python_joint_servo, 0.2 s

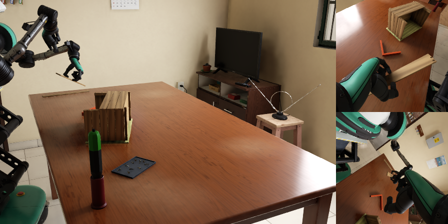R joints 79 46 -41 111 117 -88 -55, 401 -77 364, 22 24 -95, -47 88 11, 26, tips 17 19 106, 17 76 107, 6 43 74, -10 41 66, -21 39 60. L joints 20 60 -5 110 94 -88 16, 400 252 159, -52 -39 -76, -83 43 35, 16, tips 16 -26 107, 17 -68 107, 6 -45 63, -10 -43 56, -22 -42 51. Torso joints 234. Base. Camera 765 -1743 582, 10 95 -30, 99 -10 0
right.servo_j([1.384, 0.810, -0.719, 1.942, 2.045, -1.535, -0.964])
right.gripper.move(0.026)
right.move_thumb(0.017, 0.019, 0.106)
right.move_index(0.017, 0.076, 0.107)
right.move_middle(0.006, 0.043, 0.074)
right.move_ring(-0.010, 0.041, 0.066)
right.move_little(-0.021, 0.039, 0.060)
left.servo_j([0.352, 1.043, -0.092, 1.925, 1.638, -1.540, 0.276])
left.gripper.move(0.016)
left.move_thumb(0.016, -0.026, 0.107)
left.move_index(0.017, -0.068, 0.107)
left.move_middle(0.006, -0.045, 0.063)
left.move_ring(-0.010, -0.043, 0.056)
left.move_little(-0.022, -0.042, 0.051)
torso.move(0.234)
base.move(0.000, 0.000, 0.000)

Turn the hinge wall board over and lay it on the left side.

right.servo_j([1.336, 0.852, -0.703, 1.988, 2.033, -1.395, -0.955])
right.move_thumb(0.016, 0.018, 0.106)
right.move_middle(0.006, 0.043, 0.073)
right.move_ring(-0.010, 0.041, 0.065)
right.move_little(-0.021, 0.039, 0.059)
left.servo_j([0.566, 0.979, -0.203, 1.824, 1.728, -1.684, 0.428])
left.gripper.move(0.000)
left.move_thumb(0.017, -0.035, 0.103)
left.move_index(0.019, -0.060, 0.104)
left.move_ring(-0.010, -0.043, 0.055)
left.move_little(-0.021, -0.042, 0.051)
torso.move(0.233)
